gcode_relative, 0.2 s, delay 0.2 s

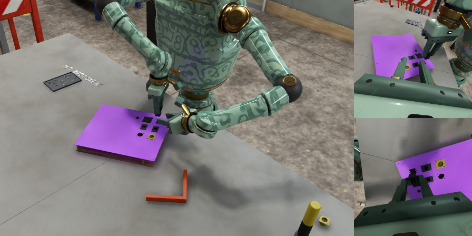R 354 111 104, 0 1 -100, 88 47 0, 32. L 425 219 153, 0 -91 -42, -100 0 0, 32. Base. Camera 1137 946 972, -57 -53 -63, -71 71 4

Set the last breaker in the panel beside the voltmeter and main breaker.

T1 G91 G1 X0.0 Y0.1 Z-8.6 A0.0 B0.0 C0.0 S0.3
T2 G91 G1 X0.0 Y0.0 Z0.0 A0.0 B0.0 C0.0 S32.9
